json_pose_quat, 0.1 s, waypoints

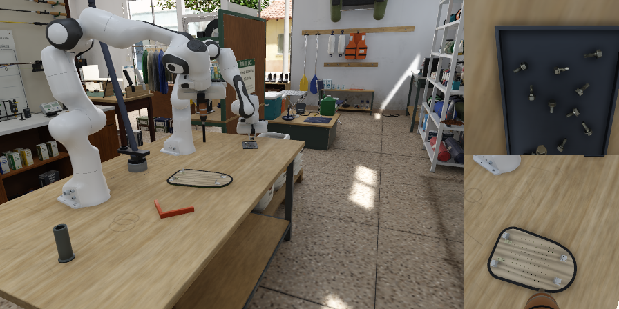R 449 -48 389, -25 51 -82, 90 44 0, 33. L 403 649 46, 1 -2 -100, -91 -42 0, 2. Camera 1133 -1221 605, -40 86 -32, 91 42 -2
{"right": {"position": [0.449, -0.048, 0.389], "rotation": [0.256, -0.506, -0.808, -0.158], "gripper": 0.033}, "left": {"position": [0.403, 0.649, 0.046], "rotation": [0.007, 0.843, -0.537, 0.011], "gripper": 0.002}}

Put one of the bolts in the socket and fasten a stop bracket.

{"right": {"position": [0.442, 0.036, 0.366], "rotation": [0.265, -0.459, -0.836, -0.143], "gripper": 0.023}, "left": {"position": [0.415, 0.521, 0.098], "rotation": [0.106, 0.784, -0.595, 0.141], "gripper": 0.005}}
